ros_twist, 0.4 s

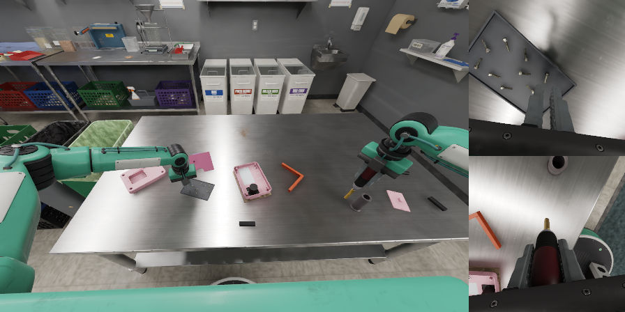R 454 -461 254, 0 0 -100, -87 -50 0, 30. L 585 214 45, 0 0 -100, -24 97 0, 9. Base. Camera 135 3 703, 70 -3 -71, -3 -100 0

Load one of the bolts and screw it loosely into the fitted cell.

right_twist: {linear: {x: 0.000, y: -0.009, z: -0.004}, angular: {x: 0.01, y: 0.00, z: 0.00}}
right_gripper: {position: 0.010}
left_twist: {linear: {x: 0.000, y: -0.007, z: 0.002}, angular: {x: 0.01, y: 0.00, z: 0.00}}
left_gripper: {position: 0.010}
cmd_vel: {linear: {x: 0.000, y: -0.003}, angular: {z: 0.000}}
